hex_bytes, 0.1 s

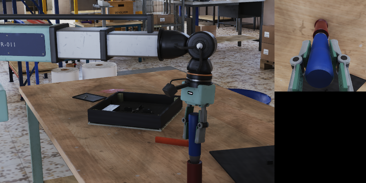R 134 397 1098, -9 99 -8, -60 1 80, 31. Base. Camera 583, -1 25 97, 100 2 0

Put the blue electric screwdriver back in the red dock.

7FE80080C800800800C69800800800
